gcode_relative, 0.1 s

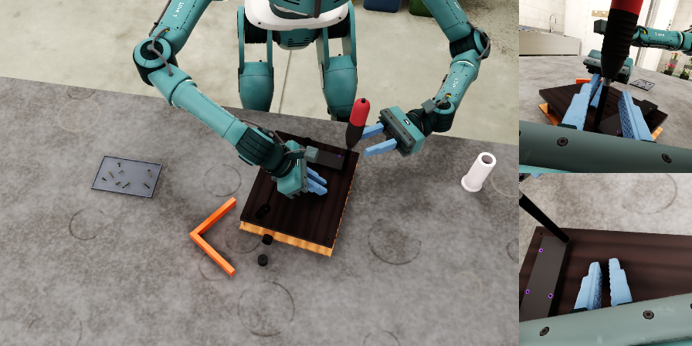R 561 -41 826, 7 69 -72, 100 -10 0, 12. L 502 59 893, 35 -94 7, -93 -35 -6, 36. Base. Camera 1154 -239 1830, -54 6 -84, 10 100 0

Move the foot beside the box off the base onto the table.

T1 G91 G1 X-1.7 Y0.1 Z8.5 A-0.1 B-0.3 C0.2 S11.4
